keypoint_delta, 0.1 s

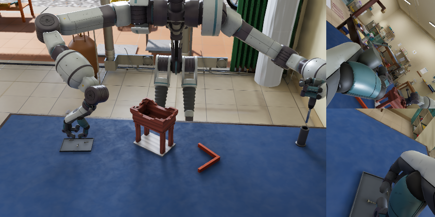R -407 997 1260, 2 99 -11, -99 4 16, 2, tips 24 42 133, 27 75 136, 9 54 93. L 584 735 1290, -96 2 26, 26 -2 96, 0, tips 48 -80 125, 30 -51 81, 7 -50 81. Base. Camera 1803, 0 55 83, 100 0 0

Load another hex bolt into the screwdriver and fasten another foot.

R500500500t500501500i500500500m500500499 L500499500499501501499501501t496486488i501497484m500493492 B500500500
